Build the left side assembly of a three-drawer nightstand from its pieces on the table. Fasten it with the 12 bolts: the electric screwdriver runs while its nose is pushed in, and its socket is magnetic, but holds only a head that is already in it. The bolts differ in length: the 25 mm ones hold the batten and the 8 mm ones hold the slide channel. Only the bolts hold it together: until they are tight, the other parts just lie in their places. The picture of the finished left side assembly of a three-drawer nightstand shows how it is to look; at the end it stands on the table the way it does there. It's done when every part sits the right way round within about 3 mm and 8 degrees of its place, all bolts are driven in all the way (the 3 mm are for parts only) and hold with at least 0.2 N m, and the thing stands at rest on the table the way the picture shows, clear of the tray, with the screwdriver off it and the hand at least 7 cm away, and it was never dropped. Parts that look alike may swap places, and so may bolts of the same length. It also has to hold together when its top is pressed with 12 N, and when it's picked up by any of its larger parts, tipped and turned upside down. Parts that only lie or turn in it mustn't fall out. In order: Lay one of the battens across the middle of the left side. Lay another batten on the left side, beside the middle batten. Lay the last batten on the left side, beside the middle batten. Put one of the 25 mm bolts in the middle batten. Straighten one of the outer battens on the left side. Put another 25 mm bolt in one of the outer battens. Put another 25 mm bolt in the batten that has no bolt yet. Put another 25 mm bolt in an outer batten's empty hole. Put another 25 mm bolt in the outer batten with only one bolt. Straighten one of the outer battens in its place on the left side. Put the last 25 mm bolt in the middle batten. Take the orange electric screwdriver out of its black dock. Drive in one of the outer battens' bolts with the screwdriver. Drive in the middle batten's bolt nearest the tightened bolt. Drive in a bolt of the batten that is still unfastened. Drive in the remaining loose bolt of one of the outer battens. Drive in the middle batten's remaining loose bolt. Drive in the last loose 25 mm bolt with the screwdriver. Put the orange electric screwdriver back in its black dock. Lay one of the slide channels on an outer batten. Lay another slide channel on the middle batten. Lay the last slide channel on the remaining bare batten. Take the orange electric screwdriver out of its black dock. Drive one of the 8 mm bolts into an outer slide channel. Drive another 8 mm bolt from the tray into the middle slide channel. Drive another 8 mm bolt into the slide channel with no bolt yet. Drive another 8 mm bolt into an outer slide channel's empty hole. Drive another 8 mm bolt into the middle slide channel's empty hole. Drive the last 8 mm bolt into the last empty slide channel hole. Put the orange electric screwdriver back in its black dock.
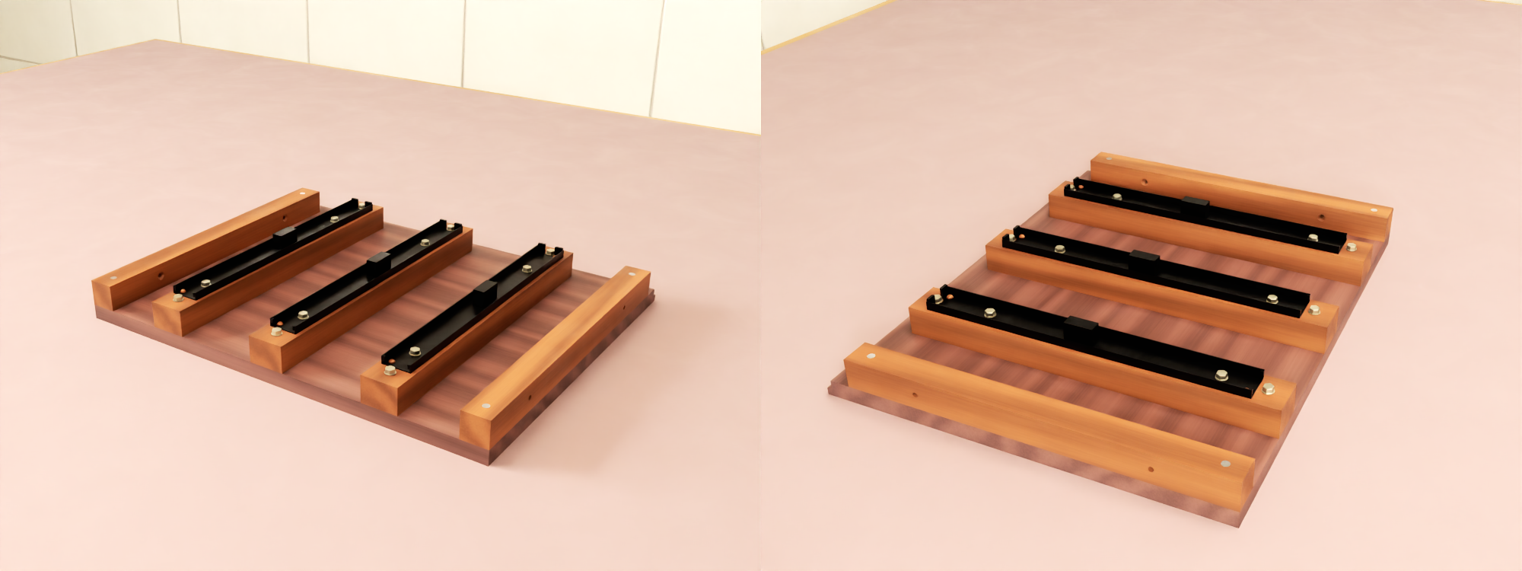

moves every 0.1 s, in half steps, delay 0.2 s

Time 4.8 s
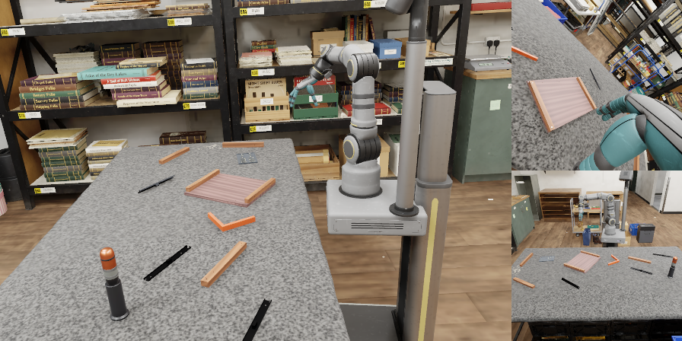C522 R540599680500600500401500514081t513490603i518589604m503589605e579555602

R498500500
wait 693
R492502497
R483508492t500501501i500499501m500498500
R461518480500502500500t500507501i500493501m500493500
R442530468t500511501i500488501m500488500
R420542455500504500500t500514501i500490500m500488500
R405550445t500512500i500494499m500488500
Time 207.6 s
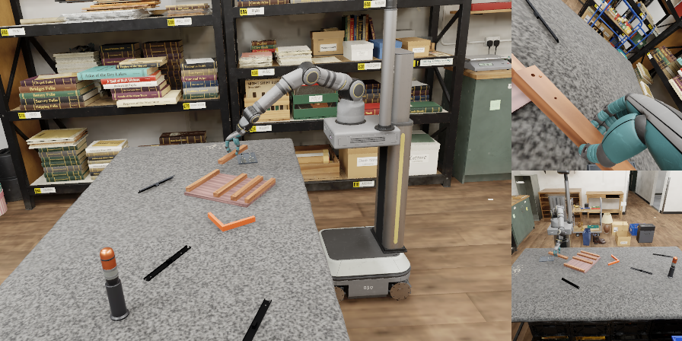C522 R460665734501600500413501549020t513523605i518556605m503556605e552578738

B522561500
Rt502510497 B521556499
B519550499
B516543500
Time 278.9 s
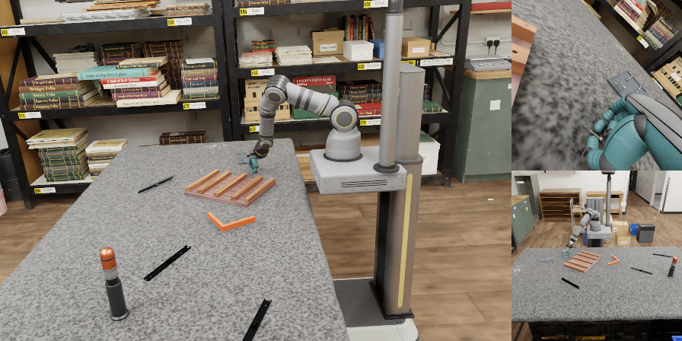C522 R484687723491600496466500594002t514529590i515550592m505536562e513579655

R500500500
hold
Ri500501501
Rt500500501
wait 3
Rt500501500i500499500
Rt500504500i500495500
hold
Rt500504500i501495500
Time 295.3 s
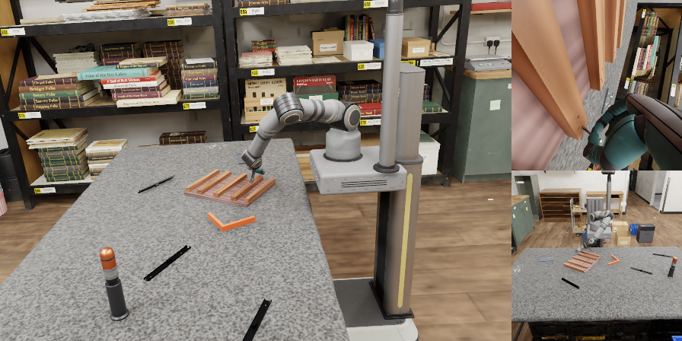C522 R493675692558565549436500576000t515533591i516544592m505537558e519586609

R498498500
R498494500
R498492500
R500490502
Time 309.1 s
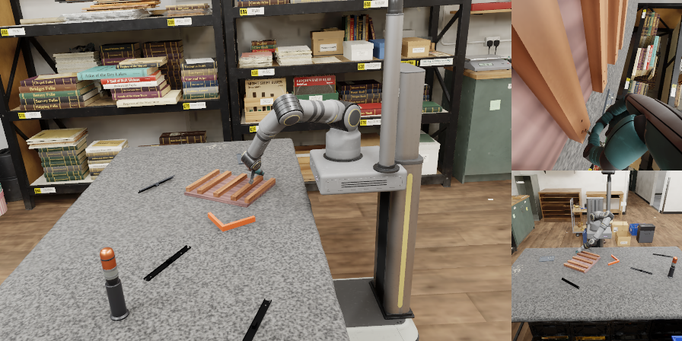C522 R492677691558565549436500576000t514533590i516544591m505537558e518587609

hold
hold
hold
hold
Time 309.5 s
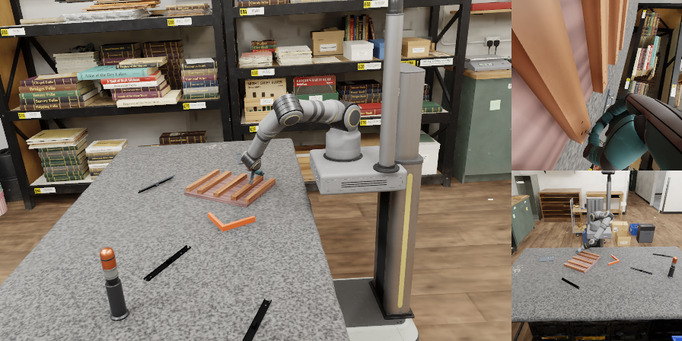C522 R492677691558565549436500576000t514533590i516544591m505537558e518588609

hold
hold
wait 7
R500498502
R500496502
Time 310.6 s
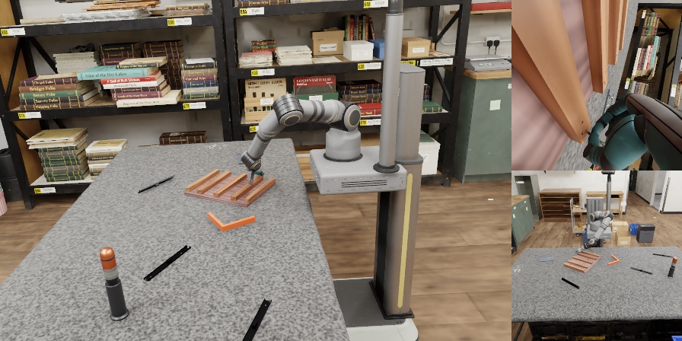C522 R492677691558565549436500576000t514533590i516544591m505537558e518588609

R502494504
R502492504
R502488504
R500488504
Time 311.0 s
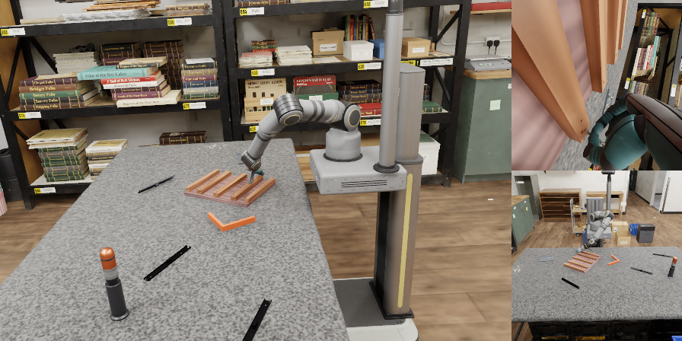C522 R492676691558565549436500576000t514533590i516544591m505537558e518587609

R500490502
R500494502
hold
hold
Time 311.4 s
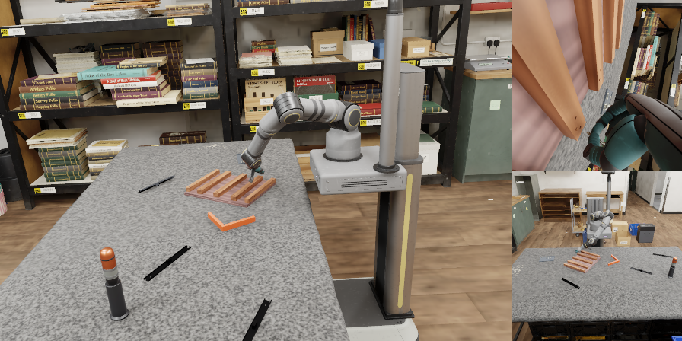C522 R492675692558565549436500576000t514533590i516544591m505537558e519586609

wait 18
Rt501502499
hold
hold
hold
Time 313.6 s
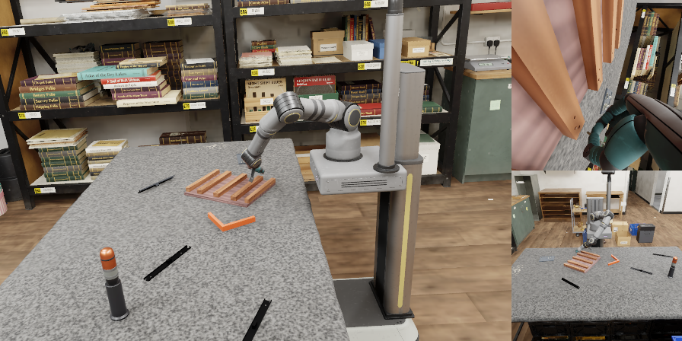C522 R493674692558565549436500576000t515533590i516544591m505537558e519586609

hold
hold
hold
hold
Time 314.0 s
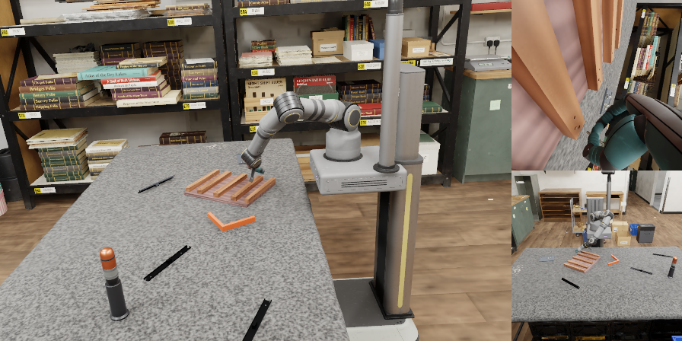C522 R493674692558565549436500576000t515533590i516544591m505537558e519586609

hold
Rt500502499
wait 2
R500498502
R500494502
R500488502
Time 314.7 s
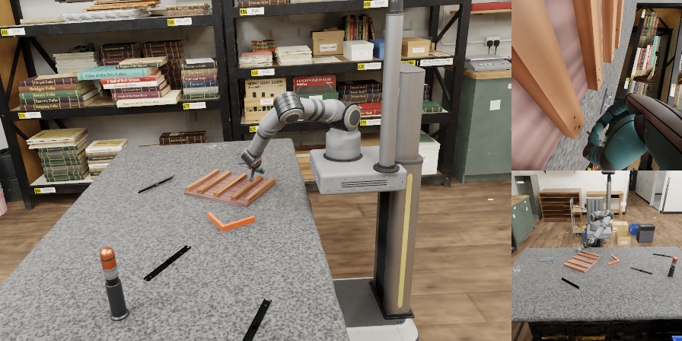C522 R493674692558565549436500576000t515533590i516544591m505537558e519586609

R500482502
R500476504498500502500
R503474508495500505500
R506476515489500511500
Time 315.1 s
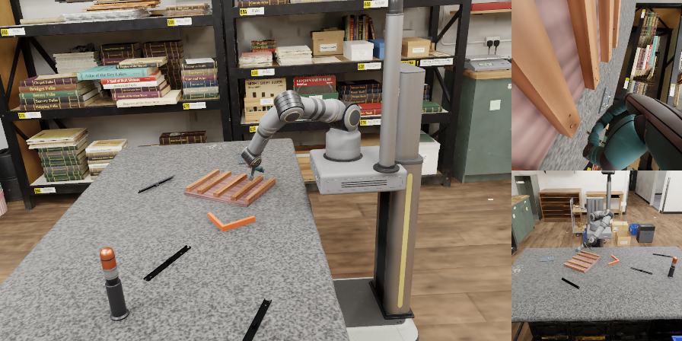C522 R493673692558565549436500576000t515533590i516544591m505537558e519585609

R511480525482500520500
R514486537475500529500
R519490544472500533500
R522494548468500538500
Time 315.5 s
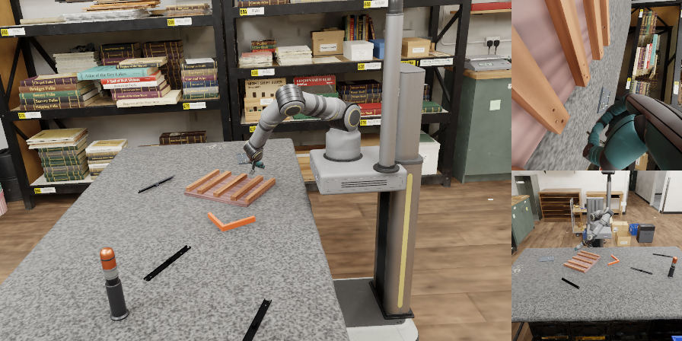C522 R493669694554571545435500576000t515533590i516544591m505537558e521580610

R524496548468500538500
R523498546466500540500
R524500548466500540500
R524500548466500540500
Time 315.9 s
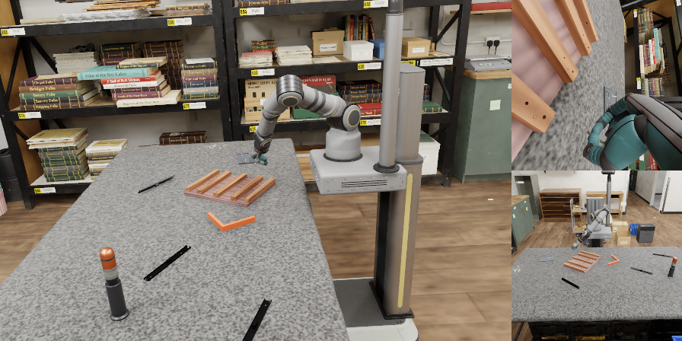C522 R496669701538587532435501576000t515533590i516544591m505537558e521573616

R526498549466500540500
R526498551466500540500e503464612
R526500551466500540500
R522512548470500538500
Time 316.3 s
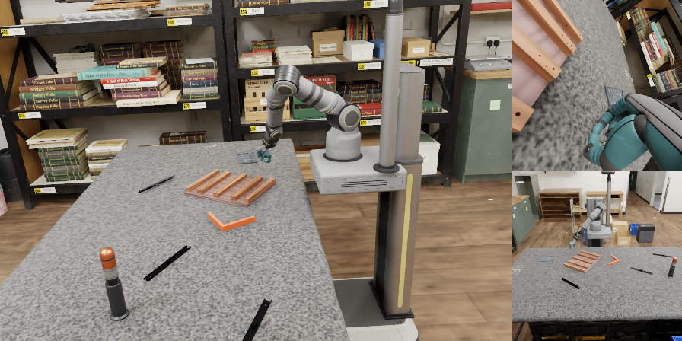C522 R500669708518597515435501576000t515533590i516544591m505537558e520567629

R519528542474500533500
R514546531479500525500
R510562519484500516500
R505564509491500509500
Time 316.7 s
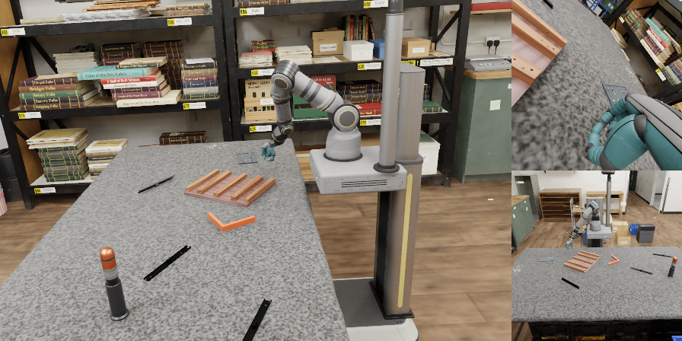C522 R503672715498600499435500576000t515533590i516544591m505537558e520564646

R504556504
R502538500
hold
R500508500
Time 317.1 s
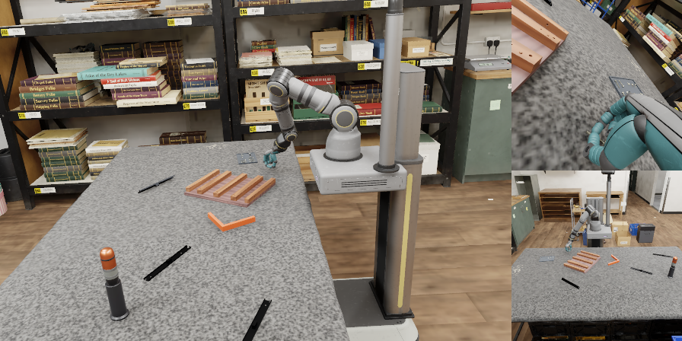C522 R503681716493600493435501576000t515533590i516544591m505537558e516572655

hold
hold
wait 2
R500500500
R500502500
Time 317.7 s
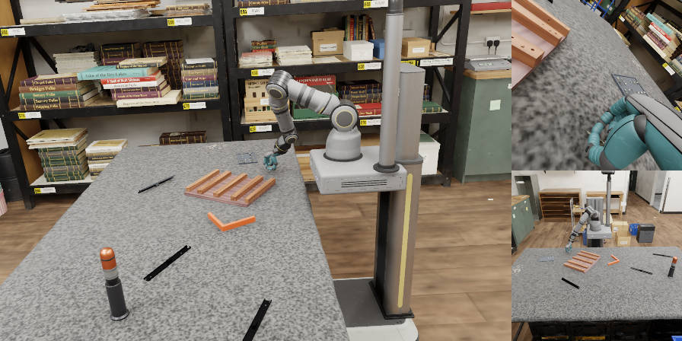C522 R504683716493600494435500576000t515533590i516544591m505537558e515575655

R500504500500500502500
R500508498
R500512498500502502500
R500514498
R500514500
R500510500
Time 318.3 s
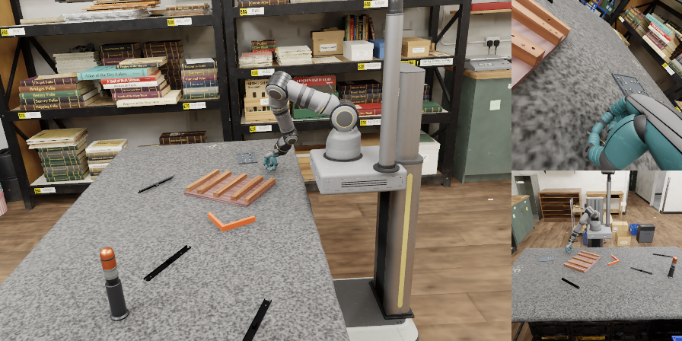C522 R504684716492599494435500576000t515533590i516544591m505537558e514576656

R500508500
R500506500
R500506500
R500506502
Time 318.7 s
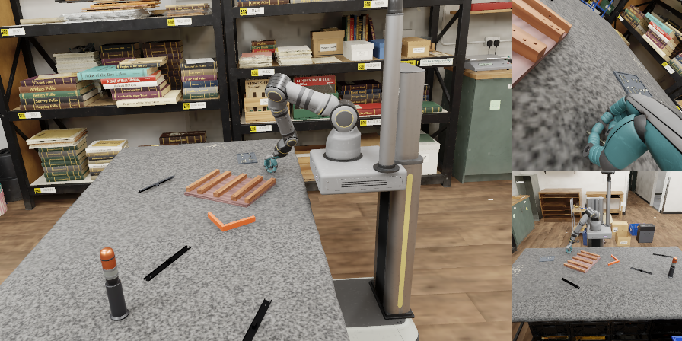C522 R504686716492599494436500577000t515533590i516544591m505537558e514578656

hold
R500504500i500499500
R498506500
R500500500
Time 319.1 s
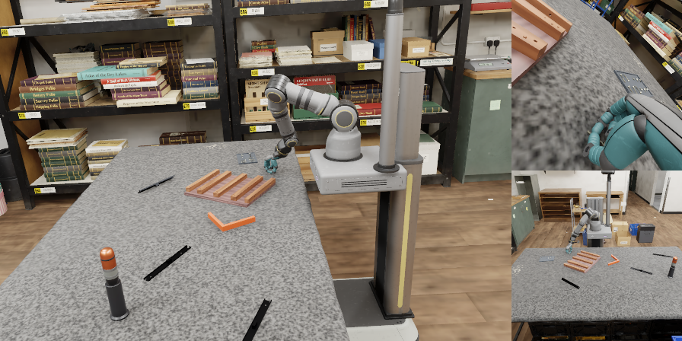C522 R504687716492599494436500577000t515533590i516544591m505537558e513578656

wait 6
R498500500t500501500
Rt500499500i500501500
hold
Rt500498500i500502500
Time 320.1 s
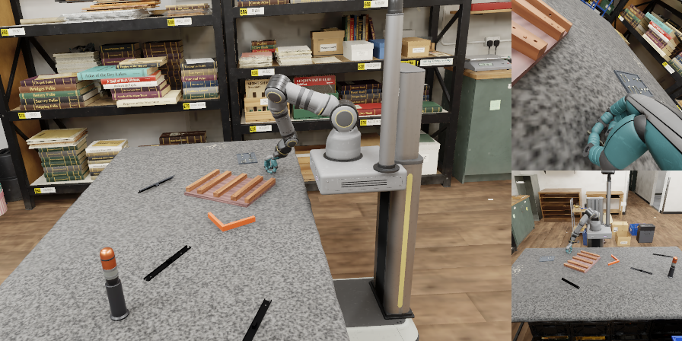C522 R504687716492599494436500577000t515533590i516544591m505537558e513578656

Rt500497500i500503500
Rt500496500i499505500m500500501
Rm500500503
Rm500499504
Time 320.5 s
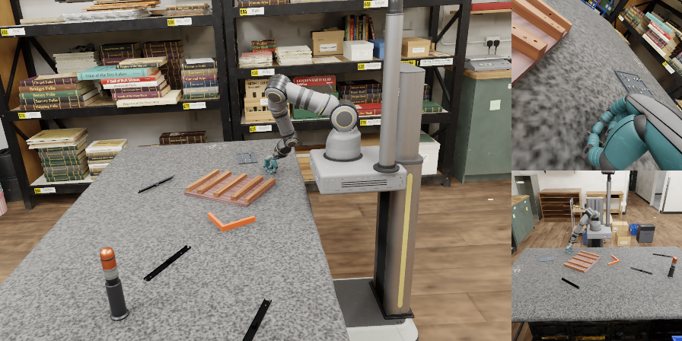C522 R504687716492599494436500577000t515531590i516546591m505537558e513578656

Rm500500502
Ri500501500m500500502
hold
hold
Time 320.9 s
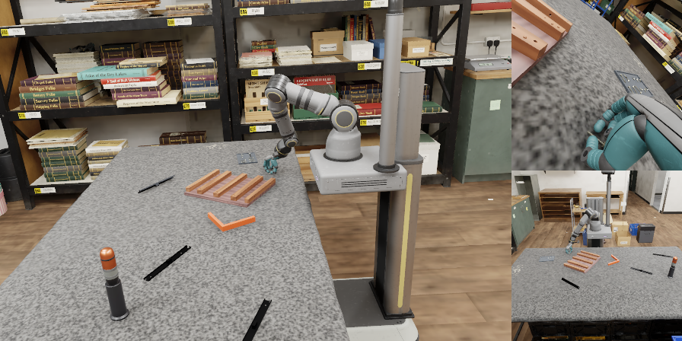C522 R504687716492599494436500577003t515528590i515550591m505537562e513578656

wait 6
R500496500
R500492502
R505486505
R511482511
R520480518
R527482523
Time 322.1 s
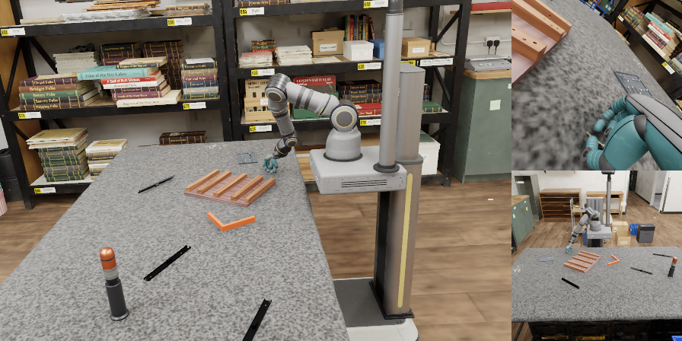C522 R504686716492599494436500577003t515528590i515551591m505537562e514577656

R527486523
R525490521498498498500
hold
R509496509
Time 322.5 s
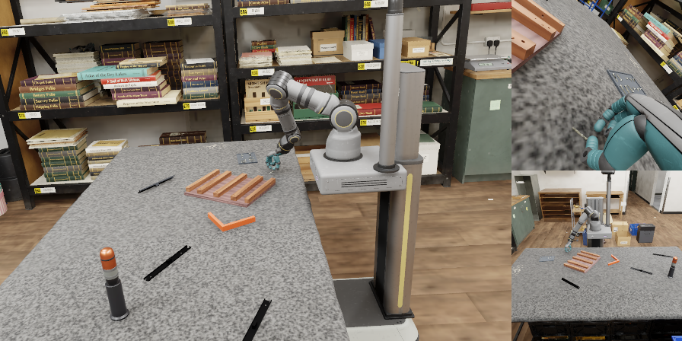C522 R507683719492599494436499577003t515528590i515551591m505537562e515575659

R504498504500500500500
hold
R500500500
hold
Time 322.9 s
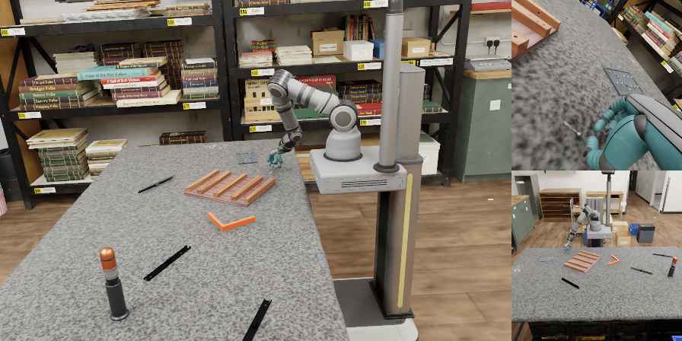C522 R509682721492599493435501576003t515528590i515551591m505537562e516575661

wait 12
R498500498
R498502496
R493504493
R491504491
R491504491
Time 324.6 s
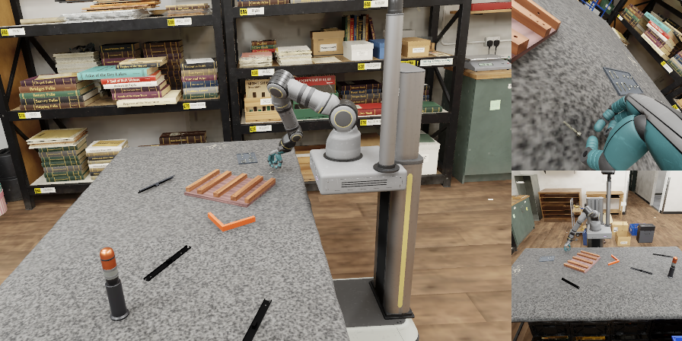C522 R509683721492599493435500576003t515528590i515551591m505537562e516575661

R491504489
R491506489500502500500
R489506489
R489506489
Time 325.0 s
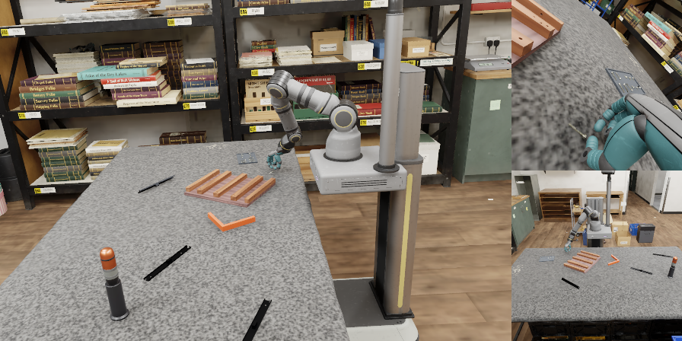C522 R508683720492599493435500576003t515528590i515551591m505537562e516575660

R489504489
R491506491
R493506493
R496510496
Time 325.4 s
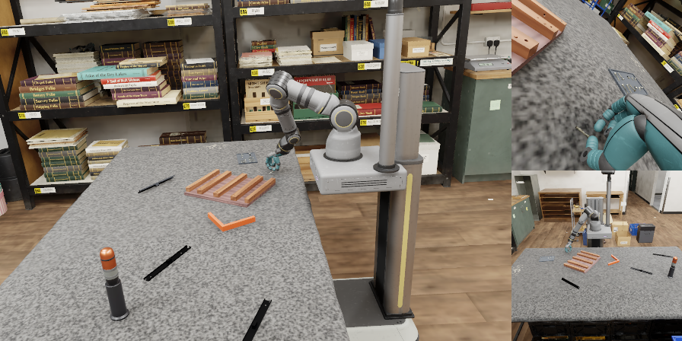C522 R506684718492599493436500577003t515528590i515551591m505537562e515576658

R496510498
R498508500
R498506500
R500506500
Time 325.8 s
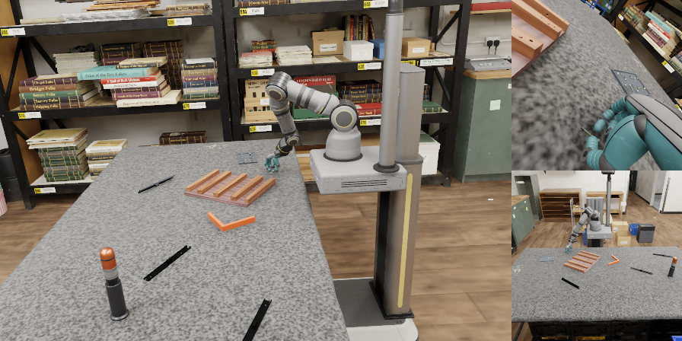C522 R505686717492599493436500577003t515528590i515551591m505537562e515577658

R500506500
R500506500
R500506500
hold
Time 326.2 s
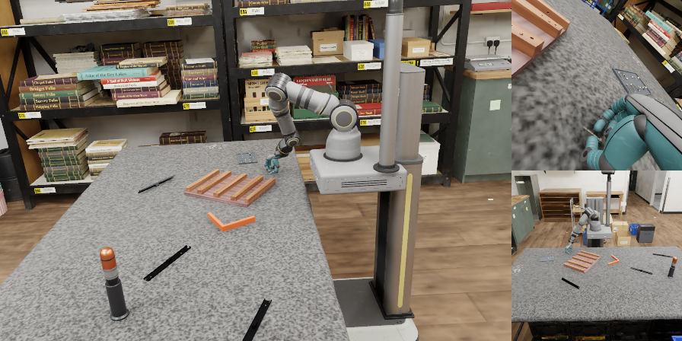C522 R505687717492599493436500577003t515528590i515551591m505537562e514578658

R500506500
R500500500
Ri500500501
Rt500500501
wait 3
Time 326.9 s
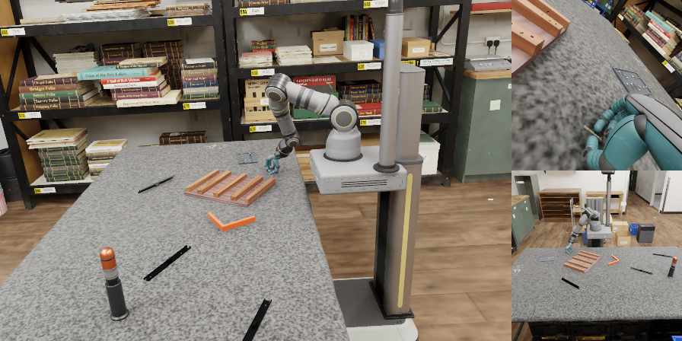C522 R505687717492599493436500577003t515529590i515550592m505537562e514578658

hold
Rt499504500i500495500
Rt500504500
Rt500504500i501495500
R500500500t500503500i500495500
Rt500503500i500496500
Rt500499500i500499500
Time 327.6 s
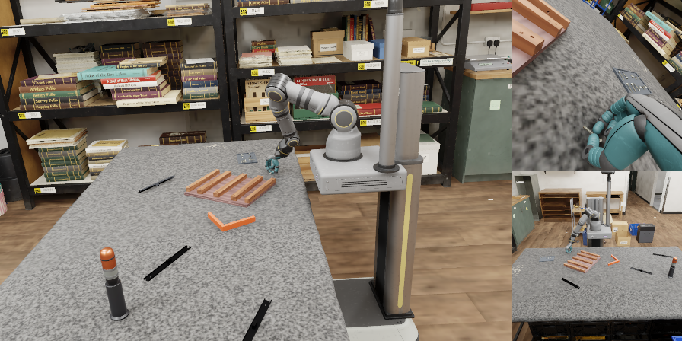C522 R505687717492599493436500577000t515532590i516546592m505537562e514578658

Rt500500499i500499499m500500499
Rm500500497
Rt500503499i500498499
Rm500500497
